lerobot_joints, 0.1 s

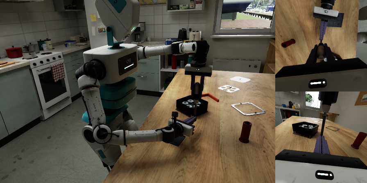R joints 31 27 -47 80 -58 41 -86, 529 39 79, 25 96 -14, 97 -26 0, 2. L joints 98 12 -84 68 94 -100 -30, 531 50 222, 0 0 -100, -100 -5 0, 29. Torso joints 317. Base. Camera 705 -909 650, -45 80 -39, 88 47 -5
{"right_j1.pos": 31.5, "right_j2.pos": 26.6, "right_j3.pos": -47.0, "right_j4.pos": 80.2, "right_j5.pos": -58.2, "right_j6.pos": 40.7, "right_j7.pos": -85.6, "right_grip.pos": 1, "left_j1.pos": 98.0, "left_j2.pos": 12.0, "left_j3.pos": -83.8, "left_j4.pos": 68.4, "left_j5.pos": 94.2, "left_j6.pos": -100.2, "left_j7.pos": -30.1, "left_grip.pos": 23, "t1.pos": 317.0, "forward.pos": 0.0, "left.pos": 0.0, "turn_left.pos": 0.0}

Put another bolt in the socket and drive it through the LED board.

{"right_j1.pos": 28.7, "right_j2.pos": 23.9, "right_j3.pos": -43.1, "right_j4.pos": 77.3, "right_j5.pos": -54.3, "right_j6.pos": 43.6, "right_j7.pos": -92.4, "right_grip.pos": 0, "left_j1.pos": 97.9, "left_j2.pos": 12.2, "left_j3.pos": -83.9, "left_j4.pos": 68.9, "left_j5.pos": 93.9, "left_j6.pos": -100.0, "left_j7.pos": -29.5, "left_grip.pos": 0, "t1.pos": 317.1, "forward.pos": 0.0, "left.pos": 0.0, "turn_left.pos": 0.0}
